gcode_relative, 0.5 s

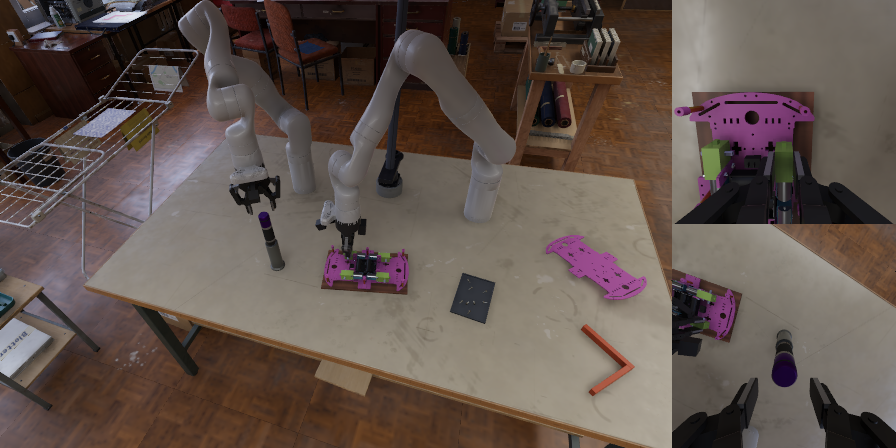R 458 -263 1019, 0 0 -100, 50 -86 0, 55. L 382 -41 821, 1 -4 -100, -98 -19 0, 18. Camera 1136 250 1712, -66 -28 -69, -32 94 -8

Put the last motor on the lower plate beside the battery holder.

T2 G91 G1 X1.2 Y-3.8 Z-3.2 A2.1 B0.4 C0.1 S9.1
